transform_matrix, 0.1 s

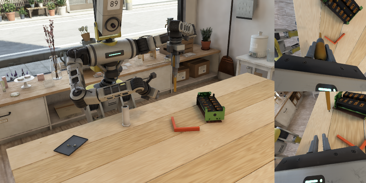R 376 104 152, -38 71 -60, 91 42 -8, 15. L 373 240 301, 0 0 -100, 100 -10 0, 30. Base. Camera 1512 -602 760, -81 43 -40, 48 87 -5
right matrix: -0.193 0.906 -0.376 0.376 0.573 0.415 0.707 0.104 0.797 -0.079 -0.599 0.152; gripper: 0.015
left matrix: 0.096 0.995 -0.002 0.373 0.995 -0.096 -0.002 0.240 -0.003 -0.002 -1.000 0.301; gripper: 0.030
base: 0.000 0.000 0.000

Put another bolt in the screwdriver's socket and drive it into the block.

right matrix: -0.171 0.916 -0.363 0.379 0.655 0.381 0.652 0.054 0.736 -0.126 -0.665 0.159; gripper: 0.011
left matrix: 0.095 0.995 0.000 0.412 0.995 -0.095 -0.001 0.271 -0.001 0.000 -1.000 0.305; gripper: 0.020
